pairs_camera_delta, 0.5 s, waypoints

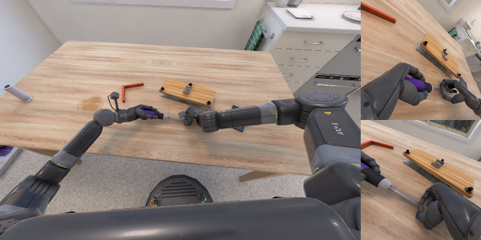R 25 6 659, -37 48 79, 3 -85 52, 0, tips 18 39 106, 19 51 108, 7 44 65, -10 41 58, -21 41 53. L -125 -27 616, 94 27 21, 4 54 -84, 23, tips 15 -26 124, 23 -63 125, 7 -64 125, -10 -43 56, -22 -42 51. Base. Head -3 53. Camera 558, 1 -53 -85

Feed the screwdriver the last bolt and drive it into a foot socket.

R: position x=-1 y=+0 z=+0 thumb thumb_x=+1 thumb_y=+4 thumb_z=-2 index index_x=+1 index_y=-3 index_z=-1 middle middle_x=+0 middle_y=+0 middle_z=+0 ring ring_x=+0 ring_y=+0 ring_z=+1 little little_x=+0 little_y=+0 little_z=+0 | L: position x=-1 y=+1 z=+1 rotation rx=-19.4 ry=-4.3 rz=-4.6 grip=-15 thumb thumb_x=+2 thumb_y=-25 thumb_z=-8 index index_x=-2 index_y=+13 index_z=-5 middle middle_x=-1 middle_y=+10 middle_z=-4 ring ring_x=+0 ring_y=+0 ring_z=+0 little little_x=+1 little_y=+1 little_z=+1 | base forward=+0 left=+0 turn_left=+0.0
